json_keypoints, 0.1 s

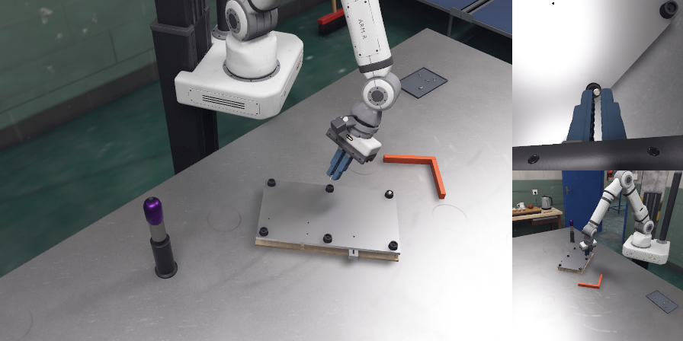R 373 -331 843, -28 -25 -93, -84 52 11, 6. Base. Camera 449 -1152 1651, -22 67 -71, 95 31 0
{"arm": {"points": [406.5, -301.2, 954.6, 384.3, -337.6, 841.6, 361.9, -323.8, 844.7]}, "base": [0.0, 0.0, 0.000]}

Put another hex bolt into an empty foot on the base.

{"arm": {"points": [406.6, -302.4, 949.0, 383.1, -340.0, 836.6, 361.3, -326.4, 839.7]}}
